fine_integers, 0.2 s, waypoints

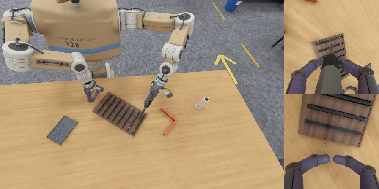R 322 13 809, 5 9 -99, 86 -52 0, 5, tips 0 -11 130, 0 11 130. L 469 305 933, 27 -33 -90, 56 -71 43, 23, tips 0 19 145, 0 -21 146. Base. Camera 785 117 1637, -46 21 -86, 20 97 12
32243,1318,80859,-26838,-15173,-1370,531,0,-1125,13015,0,1066,13036,46899,30522,93305,25635,8983,2068,2297,0,1859,14522,0,-2098,14633,0,0,0

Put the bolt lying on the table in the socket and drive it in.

31886,3471,79132,-26410,-15705,-1599,595,0,-1186,12944,0,1128,13045,46908,30500,93381,25644,8978,2068,794,0,-406,13453,0,1371,12896,0,2,2
